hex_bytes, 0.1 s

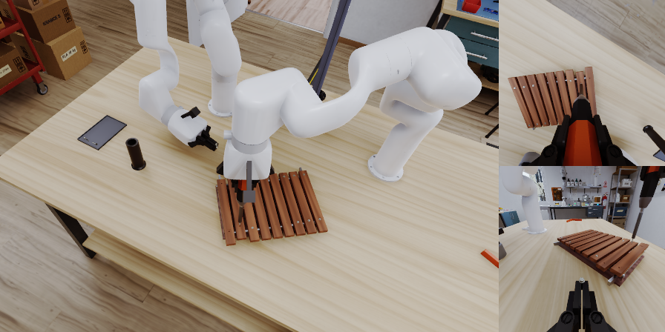R -69 808 736, 83 22 -50, -52 1 -86, 2. L 35 627 453, -1 100 2, -100 -1 -5, 30. Camera 887, 6 78 62, 100 -8 0

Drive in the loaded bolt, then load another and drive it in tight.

800800800800800800FFF8017FE810800800800FFF
